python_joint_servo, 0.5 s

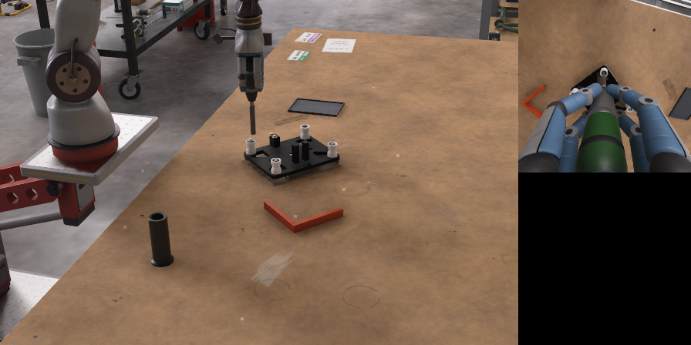R joints -28 12 124 0 45 -75, 664 200 213, 0 0 -100, -23 97 0, 4, tips 21 -11 144, 18 10 145, -18 4 145, -18 -7 146. Torso joints 375. Base. Camera 1272 -1524 928, -29 84 -46, 95 31 -4
arm.servo_j([-0.495, 0.202, 2.159, 0.004, 0.778, -1.308])
arm.gripper.move(0.004)
arm.move_thumb(0.021, -0.011, 0.144)
arm.move_index(0.018, 0.010, 0.145)
arm.move_middle(-0.018, 0.004, 0.145)
arm.move_ring(-0.018, -0.007, 0.146)
torso.move(0.375)
base.move(0.000, 0.000, 0.000)

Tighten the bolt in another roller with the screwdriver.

arm.servo_j([-0.500, 0.207, 2.194, 0.004, 0.737, -1.303])
arm.gripper.move(0.000)
arm.move_thumb(0.019, 0.011, 0.132)
arm.move_index(0.018, -0.023, 0.124)
arm.move_middle(-0.018, -0.028, 0.122)
arm.move_ring(-0.018, 0.026, 0.123)
